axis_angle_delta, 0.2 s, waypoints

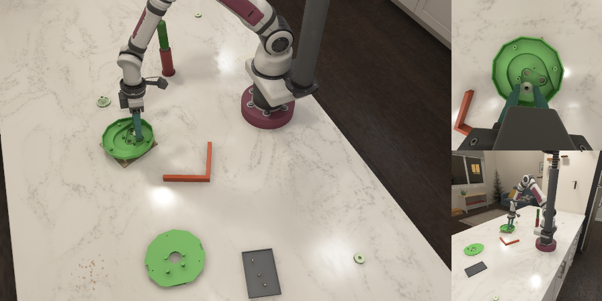R 414 -38 49, 14 10 -98, -9 -99 -12, 28. Camera 464 763 943, -23 -56 -80, -92 39 -1

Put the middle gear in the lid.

position: 0.0 -0.1 -0.3; rotation: -0.92 0.39 0.00 0.5; gripper: 0.0
